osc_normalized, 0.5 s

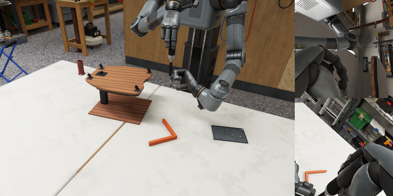R 485 158 1130, 2 5 -100, 92 39 4, 17, tips 8 28 122, 25 63 124, 6 61 124, -14 43 56. L 482 155 966, 49 -87 -8, 69 45 -57, 0, tips 18 -41 107, 24 -50 108, 6 -44 70, -13 -41 62. Base. Camera 1197 638 1406, -64 -55 -54, -66 75 2

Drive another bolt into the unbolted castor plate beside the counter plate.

[0.090, -0.111, 0.103, 0.000, -0.010, -0.075, 0.94, 0.000, 0.000, 0.000, 0.000, 0.000, 0.000, 0.000, 0.000, 0.000, 0.000, 0.000, 0.000, -0.003, 0.011, -0.042, 0.000, 0.000, 0.007, 1.00, -0.001, 0.039, 0.001, 0.006, -0.047, 0.005, 0.000, 0.000, 0.025, 0.001, 0.005, 0.025, 0.000, 0.000, 0.000]
